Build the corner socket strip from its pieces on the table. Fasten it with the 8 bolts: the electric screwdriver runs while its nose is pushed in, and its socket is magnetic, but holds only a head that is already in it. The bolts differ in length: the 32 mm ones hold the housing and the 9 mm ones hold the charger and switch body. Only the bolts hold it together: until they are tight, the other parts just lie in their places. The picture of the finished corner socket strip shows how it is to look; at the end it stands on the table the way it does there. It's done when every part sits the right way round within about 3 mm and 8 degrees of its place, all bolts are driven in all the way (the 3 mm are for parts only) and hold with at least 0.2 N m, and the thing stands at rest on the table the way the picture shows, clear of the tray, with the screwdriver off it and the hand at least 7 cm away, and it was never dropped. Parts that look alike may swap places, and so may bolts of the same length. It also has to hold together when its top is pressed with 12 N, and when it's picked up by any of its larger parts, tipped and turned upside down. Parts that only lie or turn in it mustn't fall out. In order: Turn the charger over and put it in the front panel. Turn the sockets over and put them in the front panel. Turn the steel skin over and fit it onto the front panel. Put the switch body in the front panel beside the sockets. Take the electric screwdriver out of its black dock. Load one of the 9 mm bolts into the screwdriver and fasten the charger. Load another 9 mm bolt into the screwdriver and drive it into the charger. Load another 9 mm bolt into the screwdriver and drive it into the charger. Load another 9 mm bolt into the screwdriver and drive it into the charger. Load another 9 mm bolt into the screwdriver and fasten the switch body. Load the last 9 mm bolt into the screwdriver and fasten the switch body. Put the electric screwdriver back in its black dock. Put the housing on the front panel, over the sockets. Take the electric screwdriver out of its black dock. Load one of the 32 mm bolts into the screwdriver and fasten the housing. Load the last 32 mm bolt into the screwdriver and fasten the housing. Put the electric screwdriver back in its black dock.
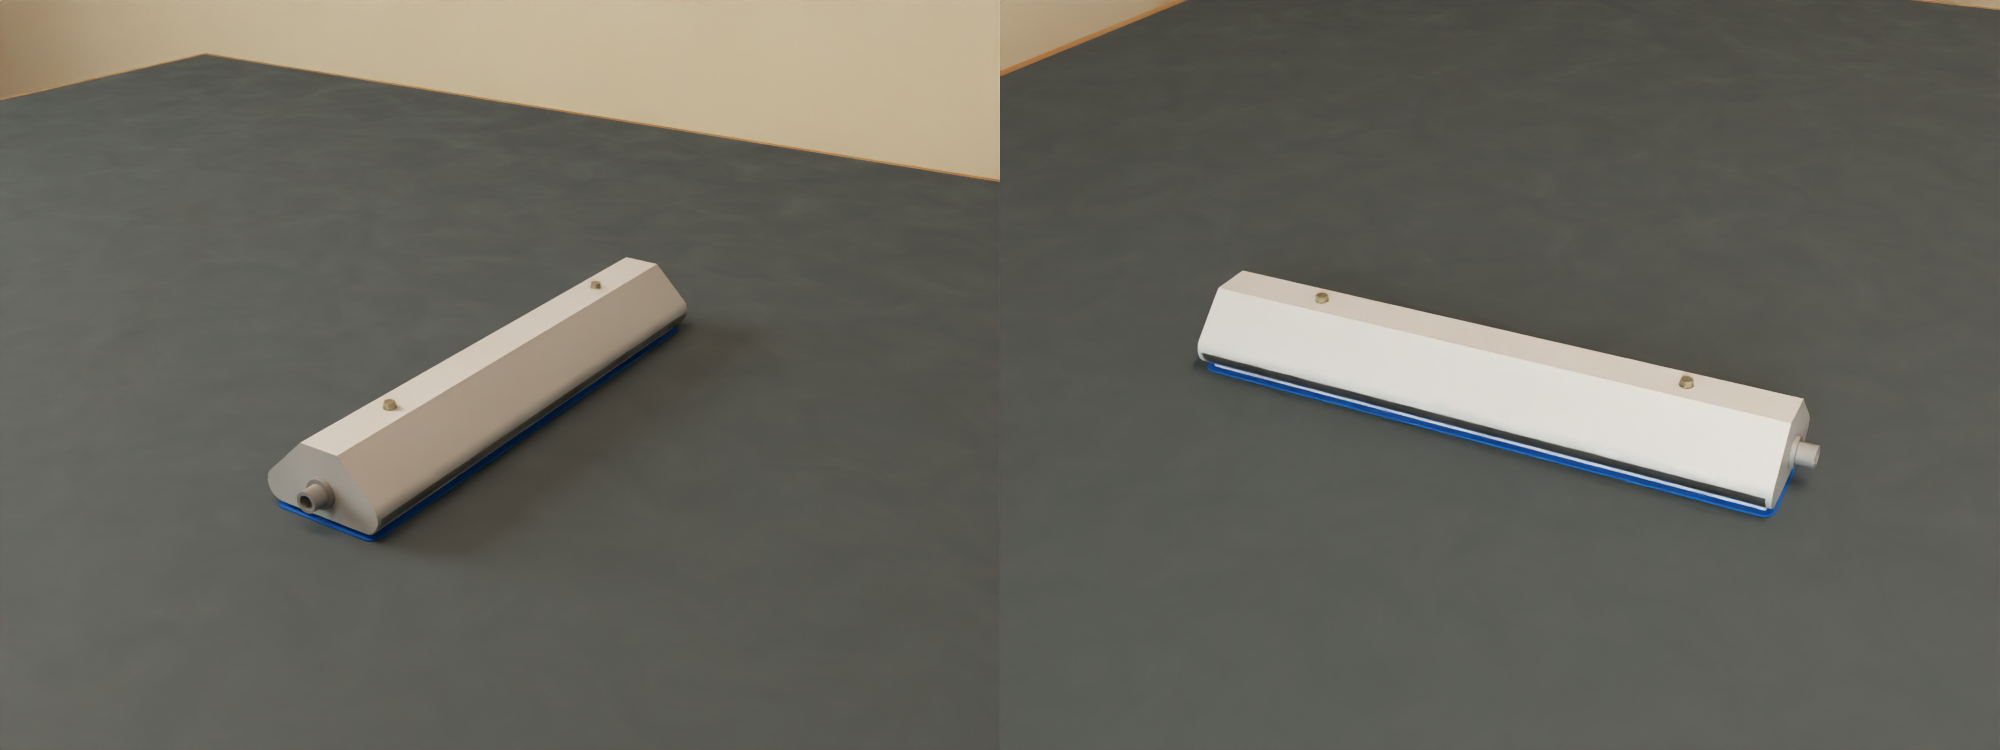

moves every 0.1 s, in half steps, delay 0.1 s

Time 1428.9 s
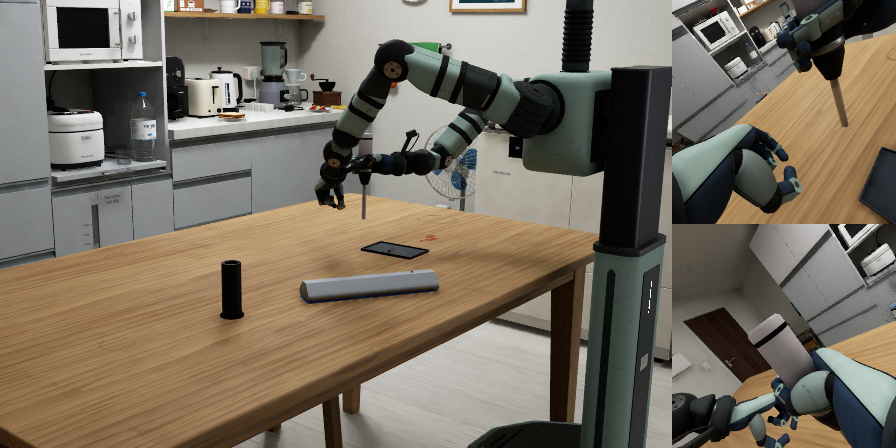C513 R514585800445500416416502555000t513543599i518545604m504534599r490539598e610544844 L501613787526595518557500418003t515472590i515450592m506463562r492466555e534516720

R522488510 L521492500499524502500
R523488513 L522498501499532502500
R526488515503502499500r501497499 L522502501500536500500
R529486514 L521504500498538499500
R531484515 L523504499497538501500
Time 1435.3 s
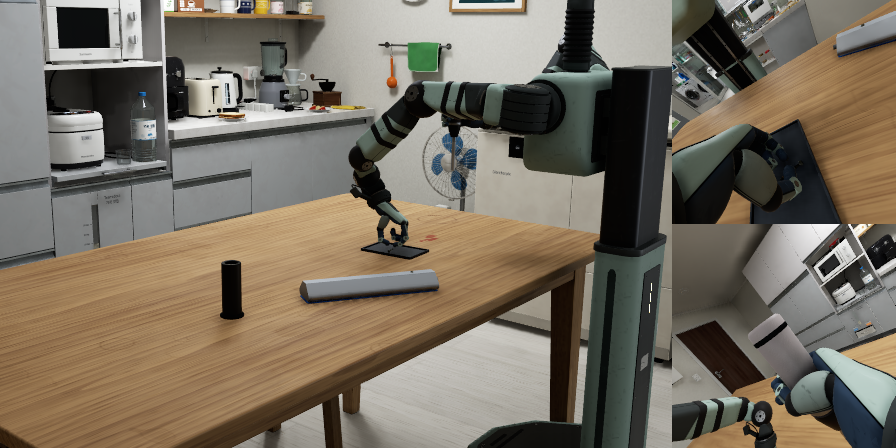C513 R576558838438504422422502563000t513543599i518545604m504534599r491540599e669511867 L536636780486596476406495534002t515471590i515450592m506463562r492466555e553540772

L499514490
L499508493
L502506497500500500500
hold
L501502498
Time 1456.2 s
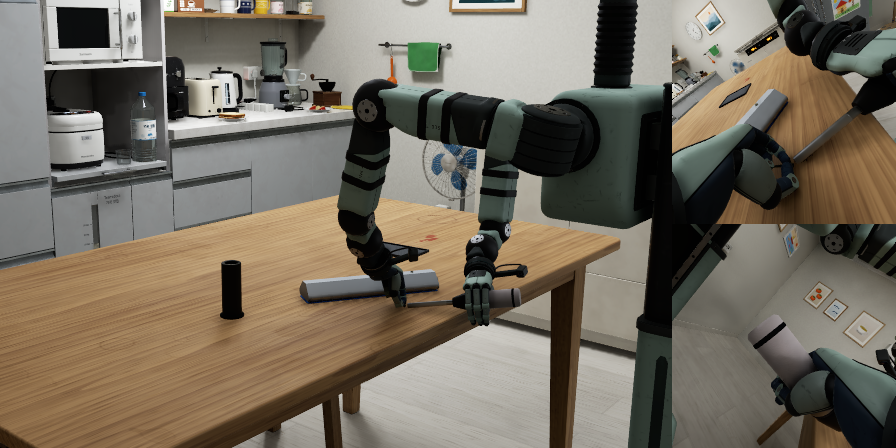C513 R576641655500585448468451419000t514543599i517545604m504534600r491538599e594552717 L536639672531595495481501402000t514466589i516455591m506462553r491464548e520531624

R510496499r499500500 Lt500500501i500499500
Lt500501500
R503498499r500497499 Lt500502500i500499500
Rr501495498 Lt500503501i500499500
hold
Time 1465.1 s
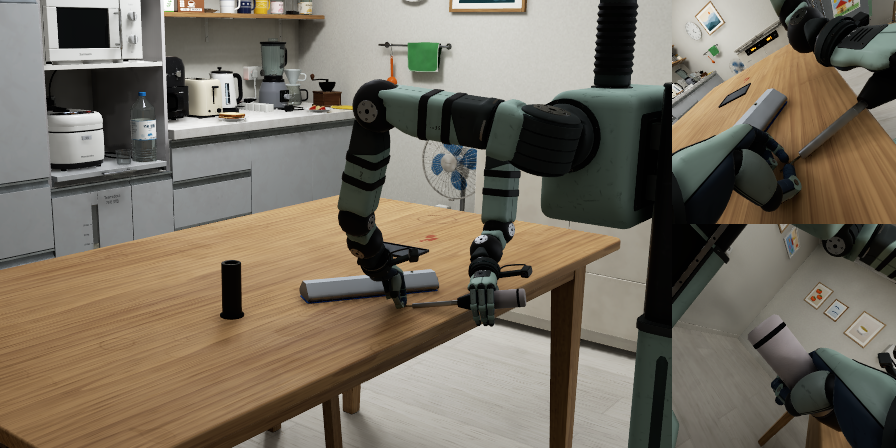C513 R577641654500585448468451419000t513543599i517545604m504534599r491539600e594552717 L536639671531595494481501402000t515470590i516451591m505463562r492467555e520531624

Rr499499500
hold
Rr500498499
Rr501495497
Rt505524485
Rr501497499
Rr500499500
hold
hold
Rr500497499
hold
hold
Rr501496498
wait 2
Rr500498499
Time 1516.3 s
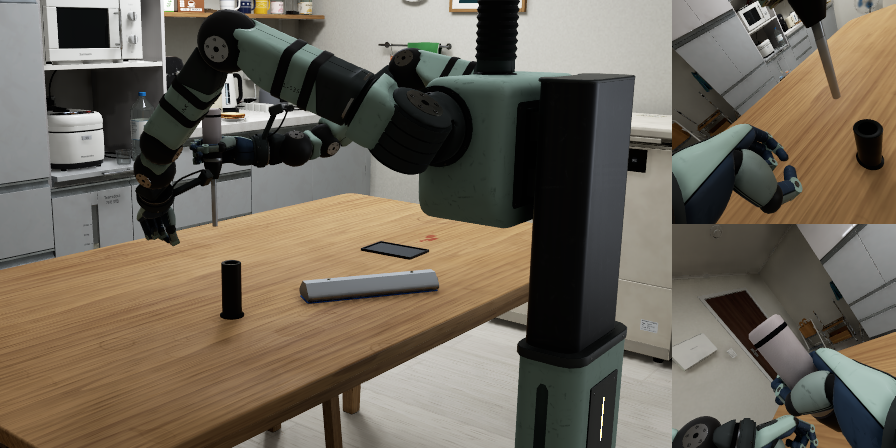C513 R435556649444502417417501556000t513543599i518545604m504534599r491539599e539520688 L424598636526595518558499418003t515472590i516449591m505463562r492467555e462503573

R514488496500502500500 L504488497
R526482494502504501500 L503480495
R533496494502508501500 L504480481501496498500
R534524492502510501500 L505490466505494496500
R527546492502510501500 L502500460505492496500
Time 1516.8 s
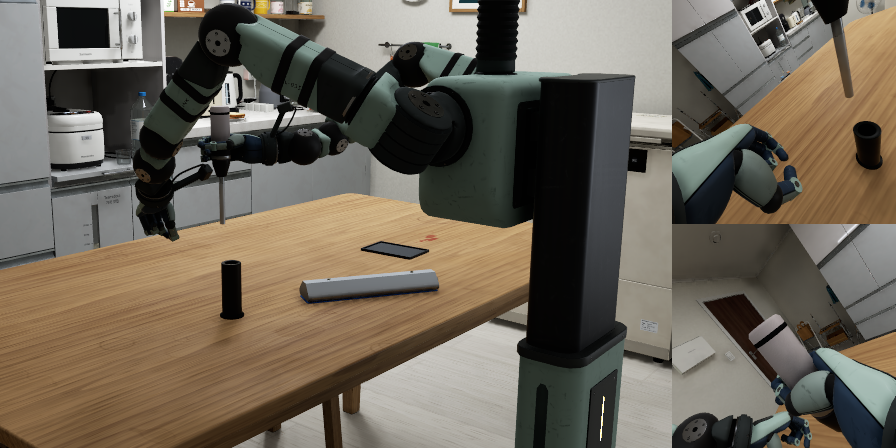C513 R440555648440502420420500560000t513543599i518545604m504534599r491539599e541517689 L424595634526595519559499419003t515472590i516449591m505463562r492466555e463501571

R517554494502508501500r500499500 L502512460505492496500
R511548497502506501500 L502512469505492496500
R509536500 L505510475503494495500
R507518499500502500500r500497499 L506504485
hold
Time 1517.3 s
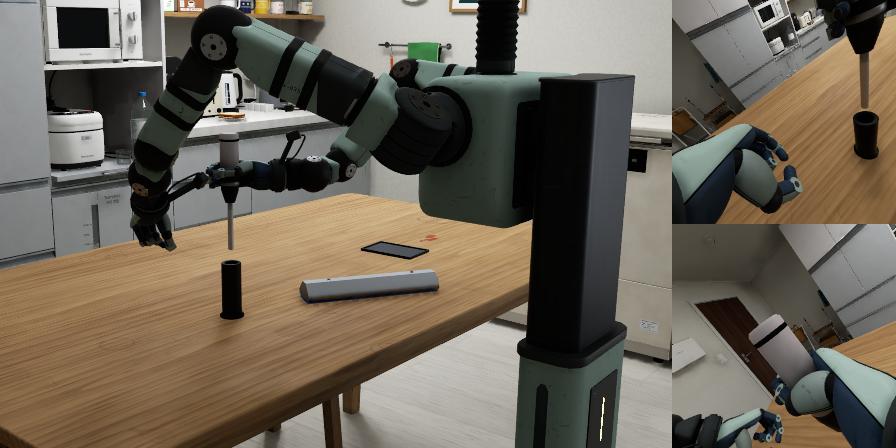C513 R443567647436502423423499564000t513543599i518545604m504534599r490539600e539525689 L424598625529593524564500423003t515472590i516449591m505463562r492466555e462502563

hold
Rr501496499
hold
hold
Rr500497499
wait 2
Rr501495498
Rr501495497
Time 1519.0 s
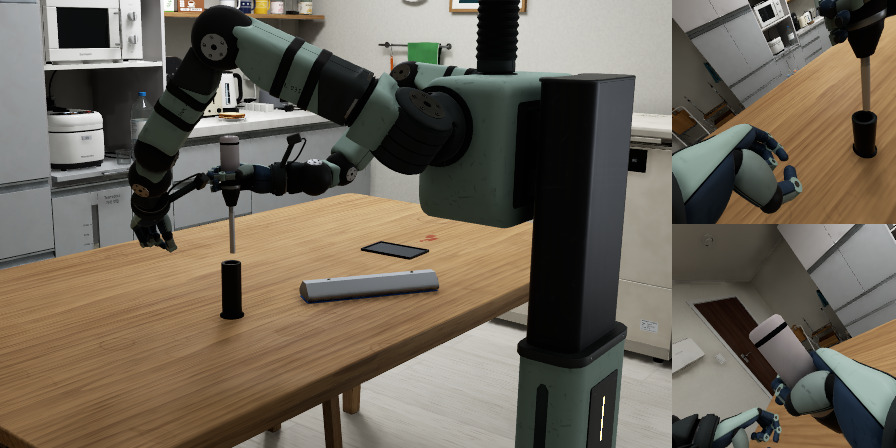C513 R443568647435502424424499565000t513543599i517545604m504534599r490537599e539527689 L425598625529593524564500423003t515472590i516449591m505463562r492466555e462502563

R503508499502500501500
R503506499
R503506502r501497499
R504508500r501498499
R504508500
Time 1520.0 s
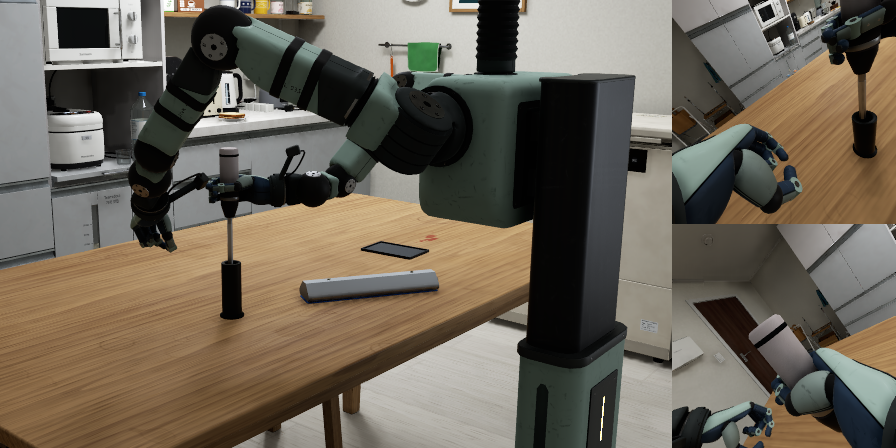C513 R442574648436501424424499564000t513543599i517545604m504534599r491539600e538532688 L425598625529593524564500423003t515472590i516449591m505463562r492466555e461502563

R504506500
R503504499r500497499
R503502499r500498499
hold
Rr501497499
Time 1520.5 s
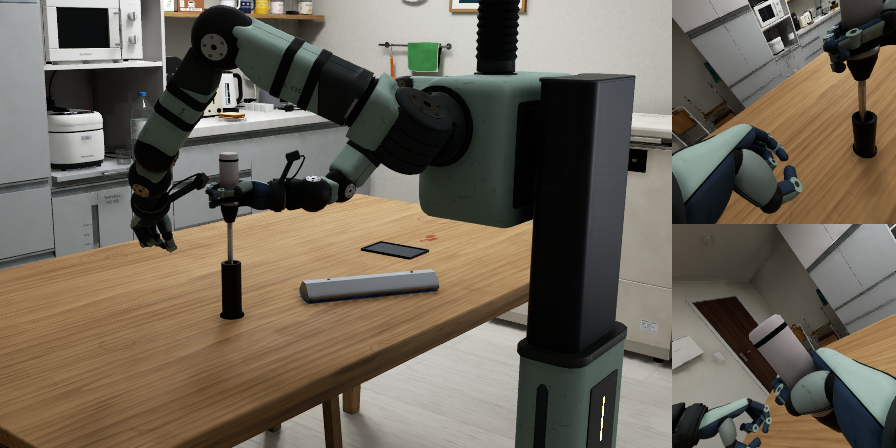C513 R442576648436501424424499564000t513543599i518545604m504534599r490539599e537534688 L425598625529593524564500423003t515472590i516449591m505463562r492467555e461502563

R504496500
Rt506524484r500498499
R504504500r500499500
R504524500
R505542498r500498499
R505550498
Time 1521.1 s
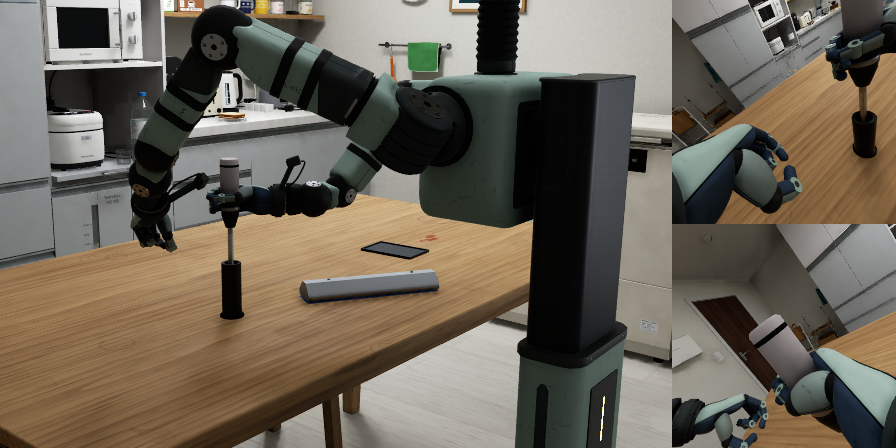C513 R442580647436502424424499564000t513543599i518545604m504534599r491539600e537536687 L425598625529593524564500423003t515472590i516449591m505463562r492467555e461502563

R506552501
R506552501r501497499
R506550501
R505542498
R504528497r500499500
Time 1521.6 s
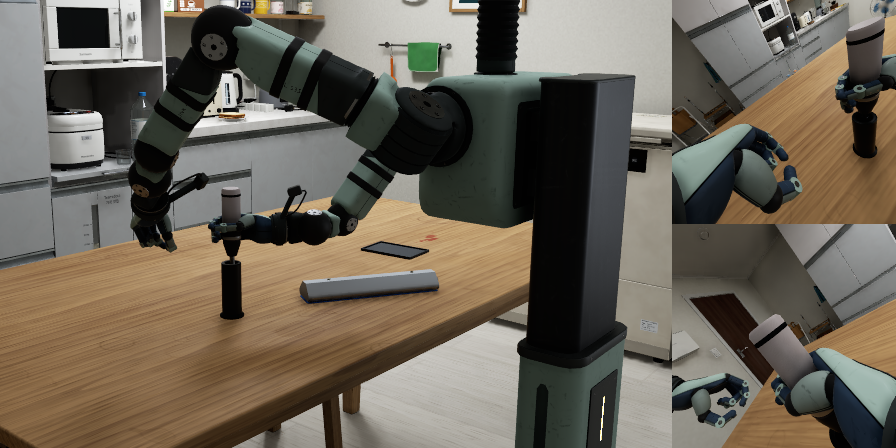C513 R443595648436501424423499564000t513543599i518545604m504534599r491538599e536549684 L425598625529593524564500423003t515472590i516449591m505463562r492467555e462502563

R504512497500500500500
hold
Ri498476486r500497499
hold
Rr501496498
R503498499t506523485i498476486r501496498
R503500499
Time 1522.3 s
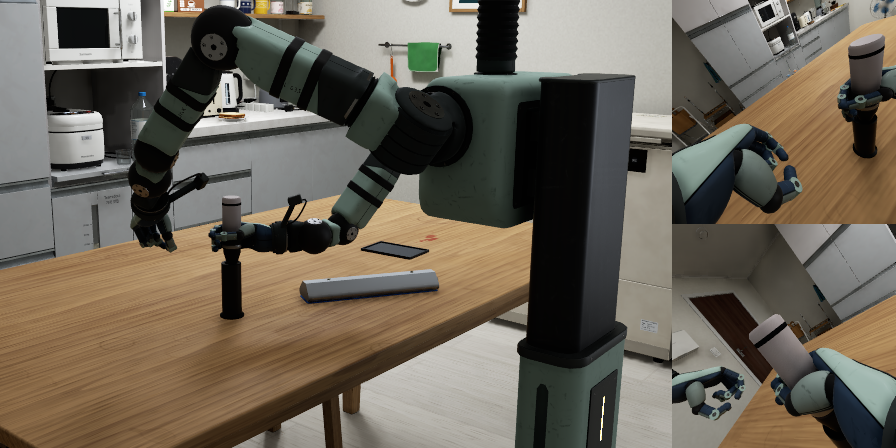C513 R443597647436501423423499564000t514543599i518545604m504534599r491538600e536553683 L425598625529593524564500423003t515472590i516449591m505463562r492467555e462502563

R503504499r500499500
R502504501
R503504499
R504504500r500497498
R504504500
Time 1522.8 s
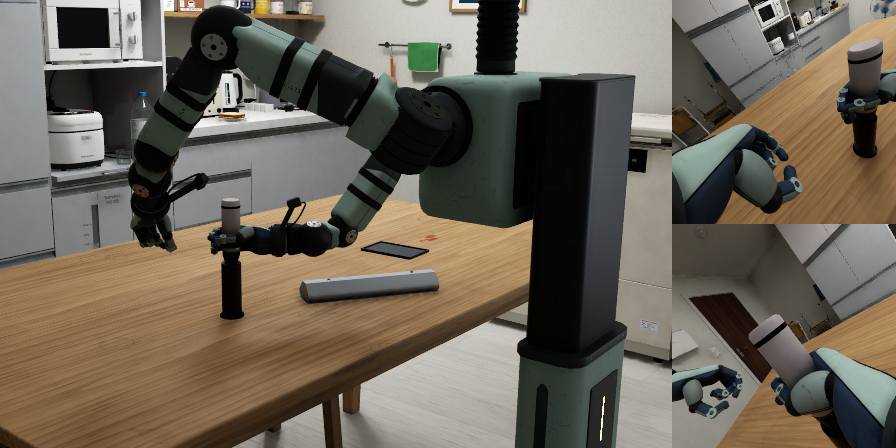C513 R443599647436501423423498564000t513543599i518545604m504534599r491539600e536554682 L425598625529593524564500423003t515472590i516449591m505463562r492466555e461502563

hold
R505504498
R504496500
hold
hold
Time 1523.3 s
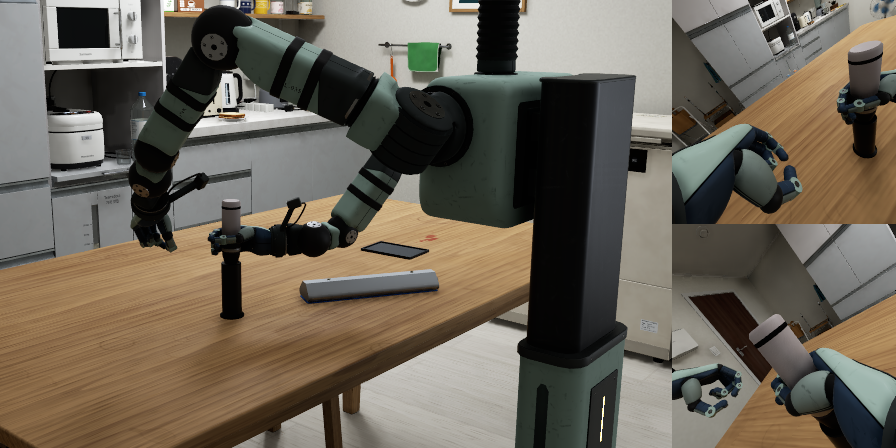C513 R443599647436502423423498564000t513543599i518545604m504534599r491538599e536555682 L425598625529593524564500423003t515472590i516449591m505463562r492467555e461502563

hold
hold
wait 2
R504498500t503515492i499485493r500499500
Rt501503499i500497499m500501500r500499500
R505498498t500499500i501500500r500501500
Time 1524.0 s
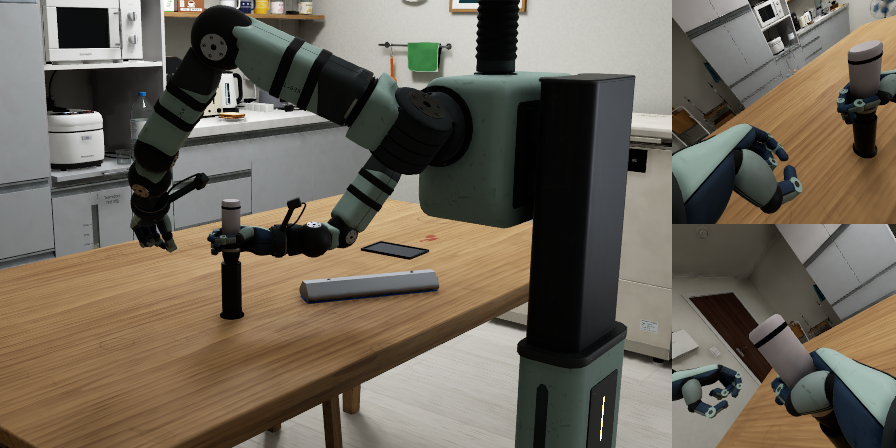C513 R443599647436501423423498564000t513543599i516546604m504534599r491539599e536555682 L425598625529593524564500423003t515472590i516449591m505463562r492467555e462502563

Ri501499499
Rt500499500i500499499m500502501r500501499
Ri500499499m500503501r500501500
Rt499496501i500502500m500506502r500504500
Rt499486503i500508500m500518504r500512501
Rt498475505i500514500m500526505r499518502
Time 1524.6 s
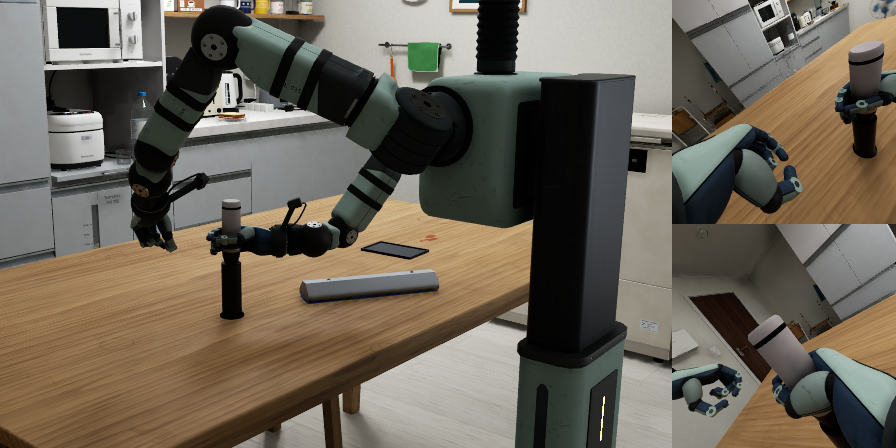C513 R443599647436501423423498564000t514540599i518550604m504536599r490543599e536555682 L425598625529593524564500423003t515472590i516449591m505463562r492467555e461502563

Rt498468504i499519500m500523504r500521502
R502498501t499479503m499517503r500514502
Rt500487501i500511501m499513502r500513501
Rt500492500i500508501m499512501r499511500
Rt500491500i500509501m500512500r499512500
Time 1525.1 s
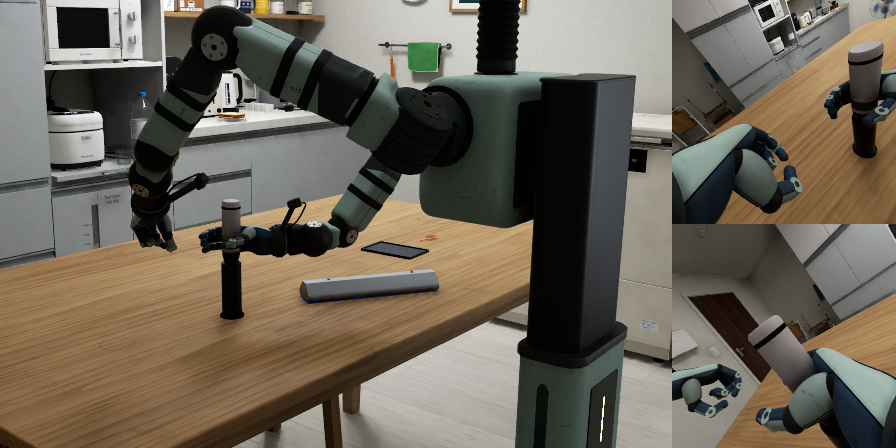C513 R443599647436501424423499564048t513509605i518572605m503567605r490568602e536554682 L425598625529593524564500423003t515472590i516449591m505463562r492466555e461502563

R503498499499500502500t500489500i500510500m500512500r500511500
Rt500489500i500509500m500512500r500511500
Rt500489499i500510499m500511500r500509500
Rt500492499m500509500r500509500
hold
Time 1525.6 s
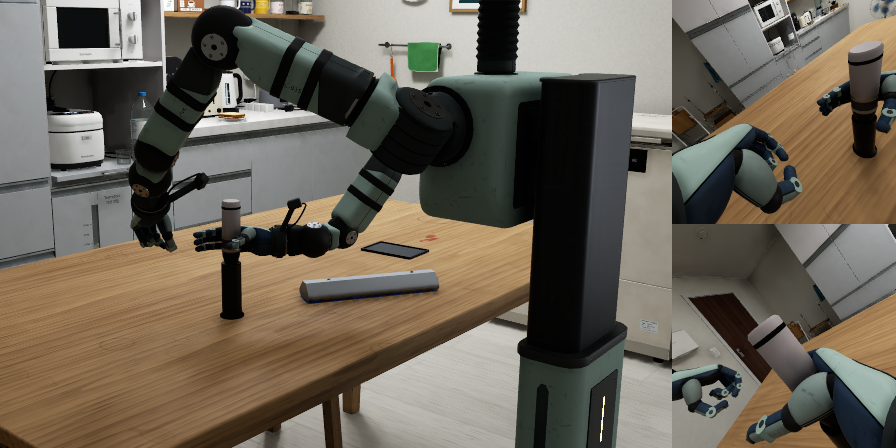C513 R443599647436501424424498564081t512492604i518587605m503585606r489585602e536555682 L425598625529593524564500423003t515472590i516449591m505463562r492466555e461502563

Rr500504500
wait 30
R504498500
R507498504
R509498508
R512498511
R517498519
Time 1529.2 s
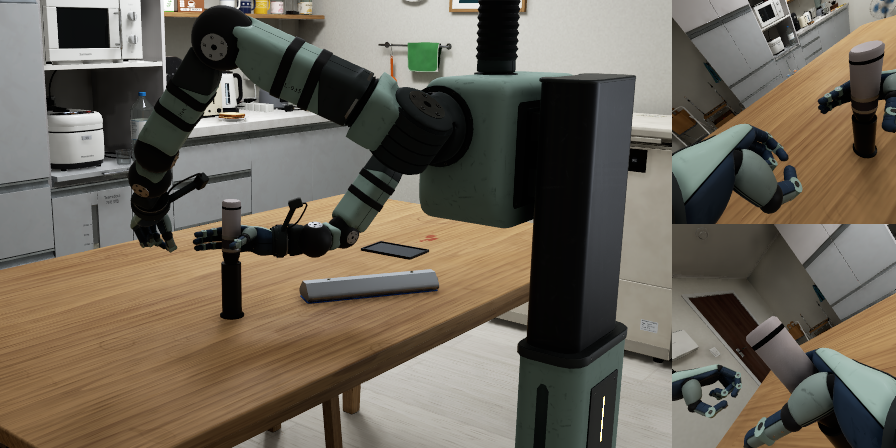C513 R444599648436501424424498564081t512490603i518587605m503589606r489590602e537555683 L425598625529593524564500423003t515472590i516449591m505463562r492467555e461502563

R529498530
R541498541
R550498553
R555494561
R557486562
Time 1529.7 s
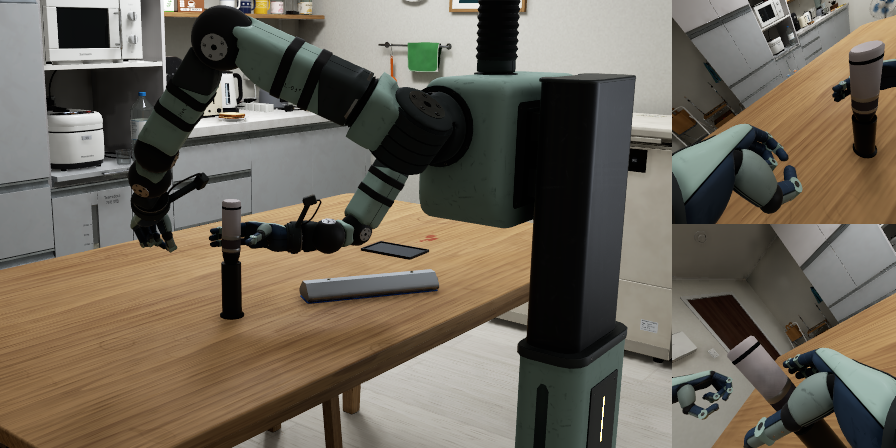C513 R451599657435501424424499565081t512490603i518587605m503589606r489590602e541553689 L425598625529593524564500423003t515472590i516449591m505463562r492466555e461502563

R553476557
R545460551
R538446542
R530434533
R523434524
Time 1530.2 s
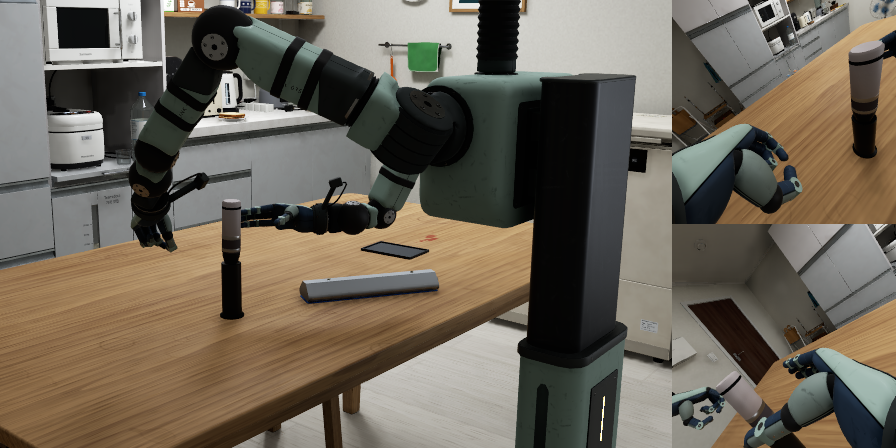C513 R463591672435501424424498565081t512490603i518587605m503589606r489590602e550543699 L425598625529593524564500423003t515472590i516449591m505463562r492467555e461502563

R516440516
R511456509
R505476503
hold
hold
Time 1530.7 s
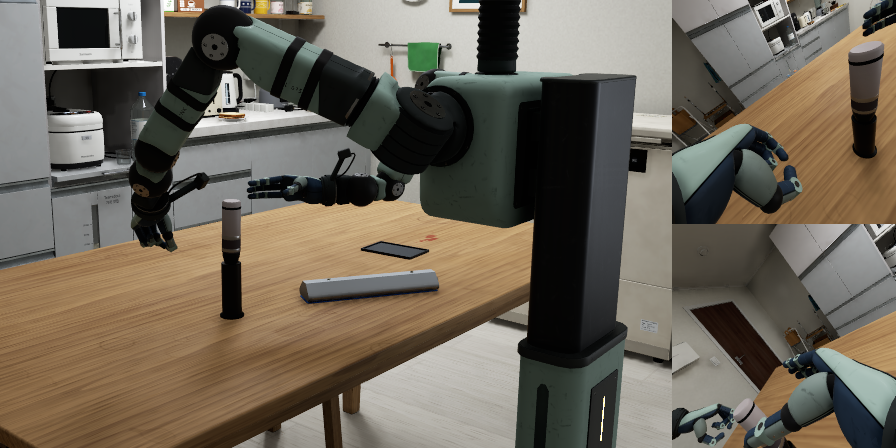C513 R467579676435501424424498565081t512490603i518587605m503589606r489590602e554530703 L425598625529593524564500423003t515472590i516449591m505463562r492466555e461502563

hold
hold
hold
hold
hold
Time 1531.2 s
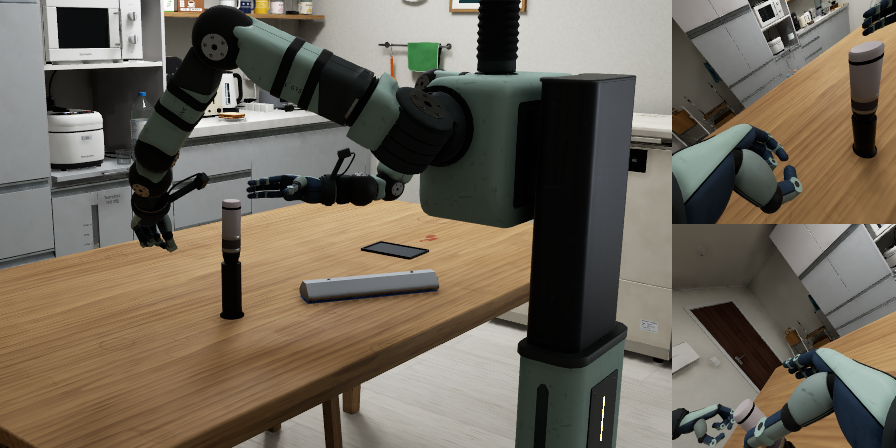C513 R467579676436501424424498564081t512490603i518587605m503589606r489590602e554530703 L425598625529593524564500423003t515472590i516449591m505463562r492466555e461502563

hold
hold
hold
hold
hold
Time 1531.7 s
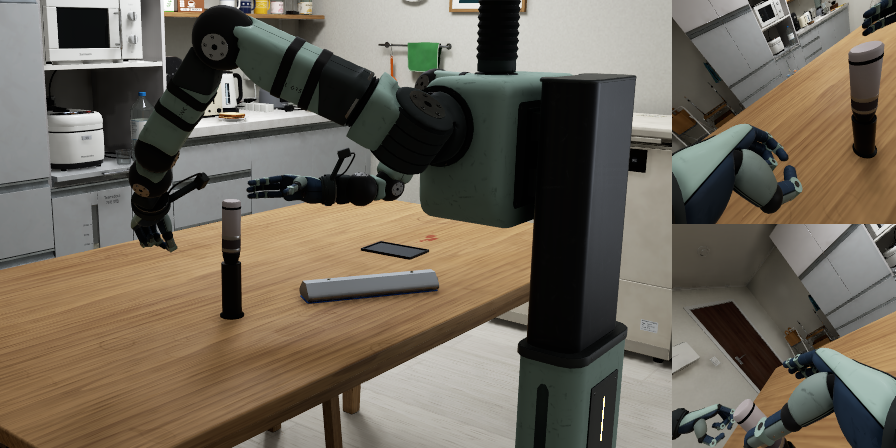C513 R467579676436501424424498564081t512490603i518587605m503589606r489590602e554530703 L425598625529593524564500423003t515472590i516449591m505463562r492467555e461502563

done
